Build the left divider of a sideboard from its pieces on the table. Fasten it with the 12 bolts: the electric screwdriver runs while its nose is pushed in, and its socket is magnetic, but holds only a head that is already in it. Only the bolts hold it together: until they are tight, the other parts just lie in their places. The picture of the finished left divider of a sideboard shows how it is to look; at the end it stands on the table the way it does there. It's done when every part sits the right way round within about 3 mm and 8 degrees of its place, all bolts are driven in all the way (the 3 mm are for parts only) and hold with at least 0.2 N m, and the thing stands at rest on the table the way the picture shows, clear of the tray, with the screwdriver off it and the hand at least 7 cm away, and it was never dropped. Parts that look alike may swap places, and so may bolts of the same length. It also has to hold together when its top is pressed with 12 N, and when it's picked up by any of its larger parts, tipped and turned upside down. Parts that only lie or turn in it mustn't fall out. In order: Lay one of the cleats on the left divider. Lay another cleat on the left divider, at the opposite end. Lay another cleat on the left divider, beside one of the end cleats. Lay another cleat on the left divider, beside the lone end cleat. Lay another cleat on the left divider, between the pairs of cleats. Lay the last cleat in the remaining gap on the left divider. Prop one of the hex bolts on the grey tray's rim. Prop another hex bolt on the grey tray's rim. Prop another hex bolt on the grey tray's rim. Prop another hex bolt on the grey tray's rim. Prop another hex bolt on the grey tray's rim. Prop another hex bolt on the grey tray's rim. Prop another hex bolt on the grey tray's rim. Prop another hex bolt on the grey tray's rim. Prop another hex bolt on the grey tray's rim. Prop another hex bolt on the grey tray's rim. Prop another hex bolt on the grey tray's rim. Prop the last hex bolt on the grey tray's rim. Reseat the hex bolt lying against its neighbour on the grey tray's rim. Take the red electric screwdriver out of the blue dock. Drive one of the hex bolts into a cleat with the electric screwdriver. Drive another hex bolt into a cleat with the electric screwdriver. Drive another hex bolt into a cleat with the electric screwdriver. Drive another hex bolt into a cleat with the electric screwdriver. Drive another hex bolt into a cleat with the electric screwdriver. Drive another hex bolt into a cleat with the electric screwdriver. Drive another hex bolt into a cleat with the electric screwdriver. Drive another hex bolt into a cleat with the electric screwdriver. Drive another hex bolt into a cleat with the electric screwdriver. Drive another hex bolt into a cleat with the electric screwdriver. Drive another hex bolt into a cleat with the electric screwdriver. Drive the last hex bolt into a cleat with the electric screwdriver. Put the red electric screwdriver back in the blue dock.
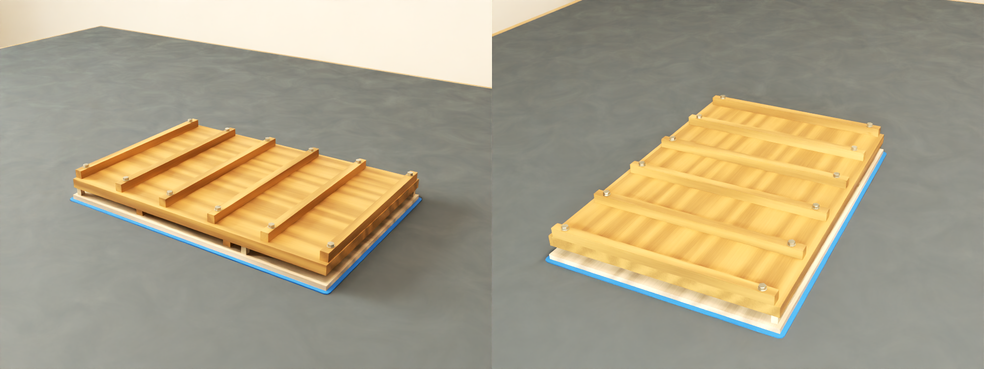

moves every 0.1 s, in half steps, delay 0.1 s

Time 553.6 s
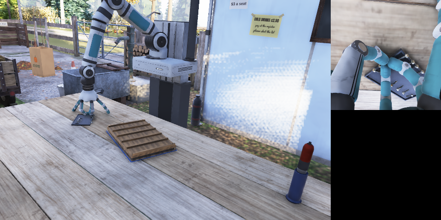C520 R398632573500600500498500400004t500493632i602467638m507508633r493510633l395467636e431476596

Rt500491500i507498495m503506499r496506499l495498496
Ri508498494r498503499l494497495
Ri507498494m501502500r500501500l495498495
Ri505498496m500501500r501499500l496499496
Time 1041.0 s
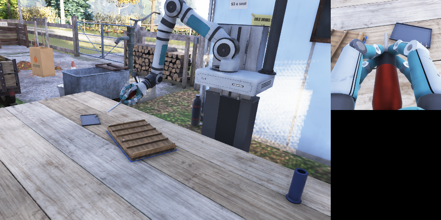C520 R450605564434541437488577563020t500481645i518495645m510514645r490514645l483494646e515481593

R497508528454556476500t502519488
R494522525461550479500t502519488
R493536522469540483500t502519488
R494544513478526486500t502519488i471510478
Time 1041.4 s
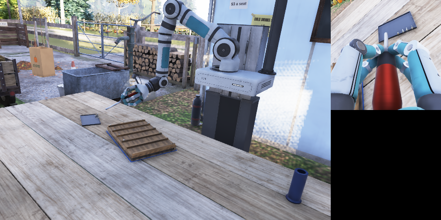C520 R449608572418537457529592525020t500481645i518495645m510514645r490514645l483494646e513484593

R497542503487514492500t502519488
R499526498494506496500t502519488
Rt502519488
R502498499500500500500t502519488m488482487
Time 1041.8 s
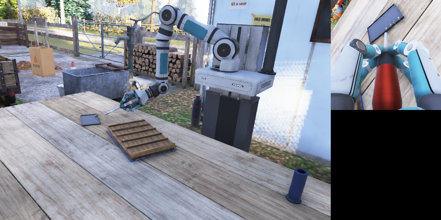C520 R448617574415539464538592509020t500481645i518495645m510514645r490514645l483494646e509491593

Rt502519488
Rt502519488i472510479
Rt502519488
Rt502519488
Rt502519488i472510478
Rt502519488
Rt502519488
Rt502519488
Rt502519488
Rt502519488
Rt502519488
Rt502519488
Rt502519488
Rt502519488m487482487
Rt502519488
Rt502519488
Rt502519488
Rt502519488i472509479
Rt502519488
Rt502519488
Rt502519488
Rt502519488
Rt502519488
Rt502519488
Rt502519488
Rt502519488
Rt502519488
Rt502519488
Rt502519488
Rt502519488
R497498499t502519488
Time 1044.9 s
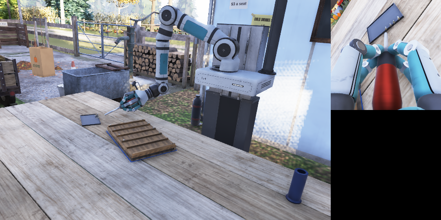C520 R448617574415539464538592509020t500481645i518494645m511514645r490514645l483494646e509491593

R486500496t502519488l527506481
R477500495t502519488
R479500494t502519488
R486500496t502519488
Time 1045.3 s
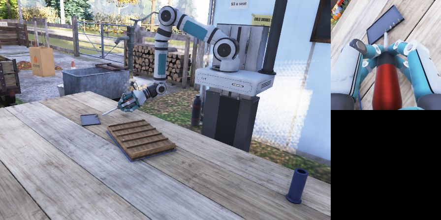C520 R444618573415539464538592509020t500481645i518494645m511514645r490514645l483494646e508492592

R495500498t502519488
R497500499t502519488
R497498497t502519488
R497498497t502519488
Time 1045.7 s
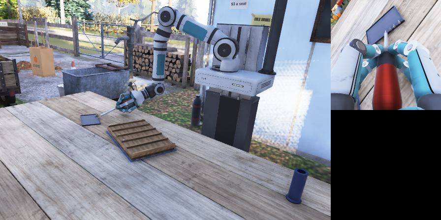C520 R442618573415539464538592509020t500481645i518494645m511514645r490514645l483494646e507493591

Rt502519488
Rt502519488
Rt502519488
Rt502519488
Rt502519488
Rt502519488
Rt502519488
Rt502519488
Rt502519488
Rt502519488
Rt502519488
R502498499t502519488
R499500498t502519488
R499500496t502519488
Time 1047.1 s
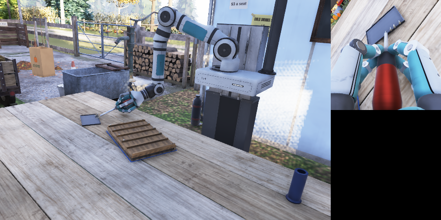C520 R442618573415539464538592509020t500481645i518494645m511514645r490514645l483494646e507493590

Rt502519488
R501500497t502519488
R499500498t502519488
Rt502519488
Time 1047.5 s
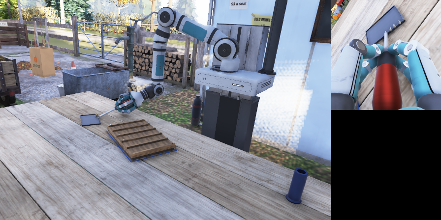C520 R441619572415539464538592509020t500481645i518494645m511514645r490514645l483494646e506494590

R499498498t502519488
Rt502519488
R501500497t502519488
R499500498t502519488
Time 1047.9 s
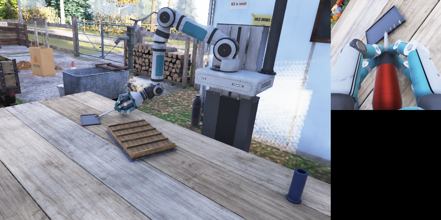C520 R441619572415539464538592509020t500481645i518494645m511514645r490514645l483494646e506494589

R499500498t502519488
R499498498t502519488
Rt502519488
R499498498t502519488
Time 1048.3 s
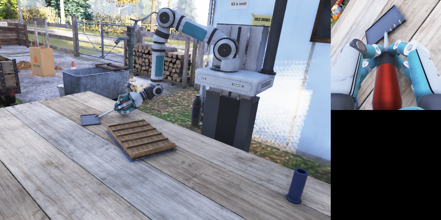C520 R440620571415539464538592509020t500481645i518494645m511514645r490514645l483494646e506495589

R499500498t502519488
Rt502519488
Rt502519488
Rt502519488
Rt502519488m487483487
Rt502520488
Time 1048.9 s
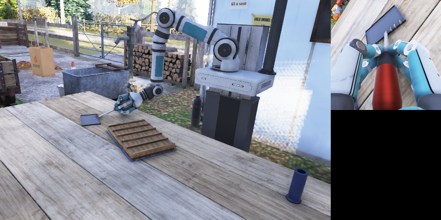C520 R440620571415539464538592509020t500481645i518494645m510514645r490514645l483494646e505495589

Rt502520488
Rt502519488
Rt502519488
Rt502519488
Rt502519488
R499500498t502519488
R497500497t502520488
R494502496t502520488
R495502498t502520488
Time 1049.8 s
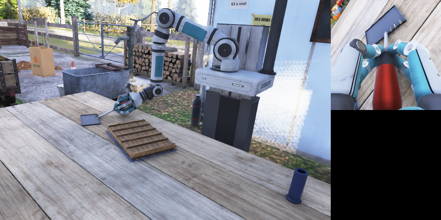C520 R440620571415539464538592509020t500481645i518494645m510514645r490514645l483494646e505495589

Rt502519488
Rt502519488
Rt502519488
R497500497t502519488
R499498498t502520488
R504496501t502520488i471509479l528506481
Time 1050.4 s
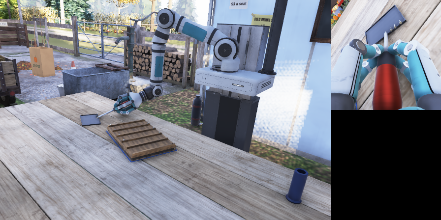C520 R439620571415538464538592509020t500481645i518494645m510514645r490514645l483494646e505496589

R507490502t502520488i472509479
R509484501t502519488i472509480
R510476503t502519488l527505481
R509472501t502519488
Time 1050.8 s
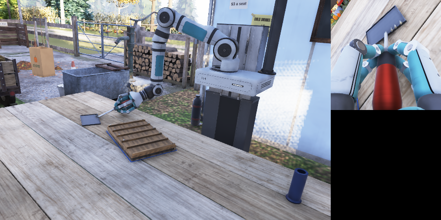C520 R440619571415539464538592509020t500481645i518494645m510514645r490514645l483494646e506494589

R507472502t502519488
R506474500t502519488i472509479
R504482501t502519488l527506481
Rt502519488
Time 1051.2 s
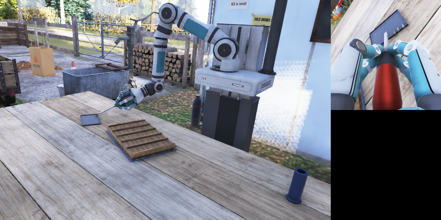C520 R441613572415539464538592509020t500481645i518494645m510514645r490514645l483494646e508488589

Rt502519488
Rt502519488
Rt502519488
Rt502519488
Rt502519488
Rt502519488
Rt502519488
Rt502519488
Rt502519488
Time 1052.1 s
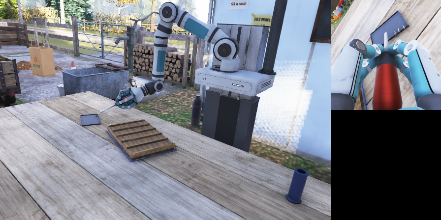C520 R441613572415539464538592509020t500481645i518494645m510514645r490514645l483494646e509488589

Rt502519488i472508479
Rt502519488
Rt502520488
Rt502520488
Rt502519487
Rt502519488i472508480m488483487
Rt502519488
R503486497496498499500t502520488i471509479m487482487l528506481
R506464494488492496500t502520488
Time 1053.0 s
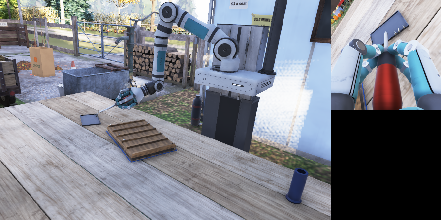C520 R441613572415539464538592509020t500481645i518494645m511514645r490514645l483494646e509488589

R511454483482484489500t502520488
R517466469475474481500t502520488i472508480
R518480454474466473500t502519488l527506481
R514482447479462469500t502519488m488483487
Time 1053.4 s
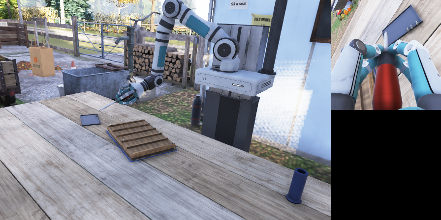C520 R444606567424540449545589502020t500481645i518494645m511514645r490514645l483494646e513482590

R510478442488460466500t502519488i473508480
R505476435499456466500t502519488i472508480
R501470428509454470500t502519488
R501464415518452471500t502519488i472509479
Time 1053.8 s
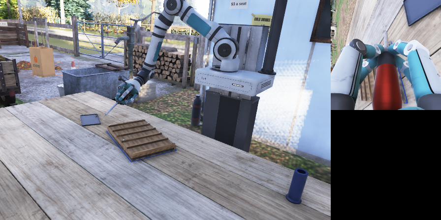C520 R446602554453549426564576510020t500481645i518494645m511514645r490514645l483494646e514478585

R500462407527454474500t502519488
R502464400535456478500t502519488
R507468396537458483500t502519488i472508479
R513470394537462490500t502519488m487483487
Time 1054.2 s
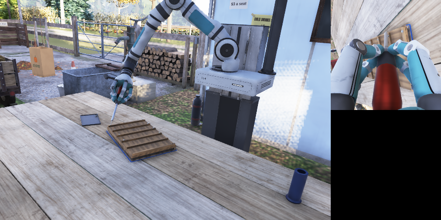C520 R447596534491569428568557546020t500481645i518495645m511514645r490514645l483494646e515471570

R517472395539466495500t502520488
R521472395540470499500t502520487
R525472399537472502500t502519487
R530474401536474507500t502519488
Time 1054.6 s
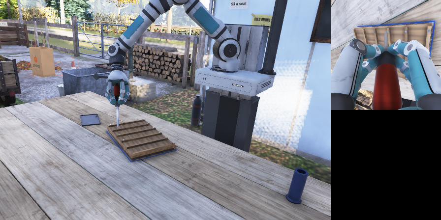C520 R451591511511587452554535576020t500481645i518494645m511514645r490514645l483494646e518467551

R535476404535476509500t502520488i471508479
R543480403532478512500t502520487i470509478m487482486r517475478l528506480
R547484404530478515500t502520487
R552488406529478518500t502520487
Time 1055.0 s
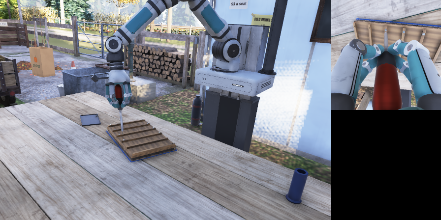C520 R457587493513596476539518591020t500482645i518495645m511514645r490514645l483494646e526464535

R549496420523482518500t502520487
R538506443515486512500t502520487
R524512466508492506500t502520487
R513508483505496502500t502520487i470508478
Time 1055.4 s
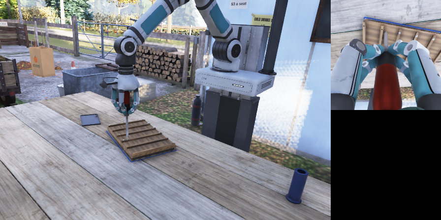C520 R468586473502600498522502597019t500482645i518495645m510514645r490514645l483494646e533463523

R506502494503498501500t502520487
R506500498t502520487
Rt502520487
R503498501t502520487
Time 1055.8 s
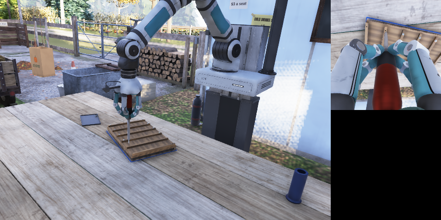C520 R470588471501600500520499598019t500481645i518494645m510514645r490514645l483494646e534464521

Rt502520487
Rt502520487l528507480
Rt502520487
Rt502520487
Rt502520487
Rt502520487
Rt502520487
Rt502520487
Rt502520487
Rt502520487
Rt502520487
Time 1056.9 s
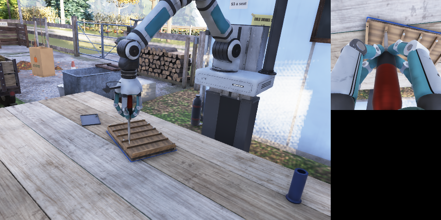C520 R470588470501600500520500598019t500481645i518494645m510514645r490514645l483494646e534464521

Rt502520487
Rt502520487
R501498502t502520487
R501502502t502520487
R499508503t502520487
R499510503t502520487
